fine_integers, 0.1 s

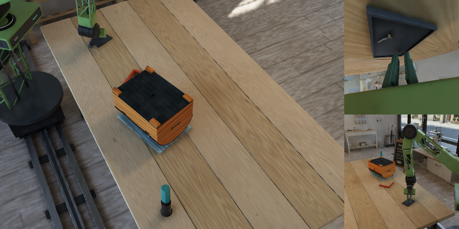R 582 182 15, -11 70 -71, -99 -17 0, 14. Base. Camera 1478 -1359 1368, -18 61 -77, 96 28 -1
58159,18199,1521,-19218,16240,7935,1416,0,0,0

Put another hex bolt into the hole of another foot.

58146,18198,1003,-19222,16256,7918,1416,-12,0,4
